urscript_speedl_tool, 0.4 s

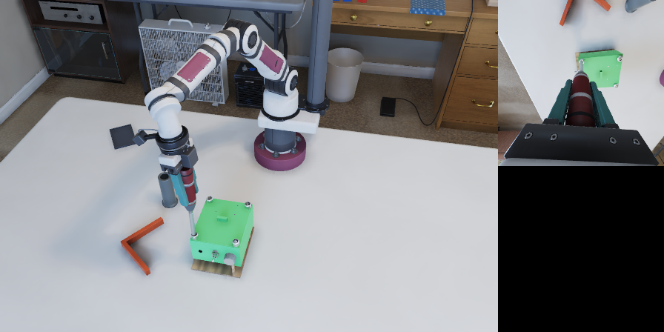R -164 770 743, 10 99 -6, 41 1 91, 34. Camera 1787, -2 68 73, 100 3 0

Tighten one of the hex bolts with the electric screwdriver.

speedl(in_tool([-0.003, 0.001, 0.006, 0.00, 0.00, 0.00]), a=5)
rq_move(179)
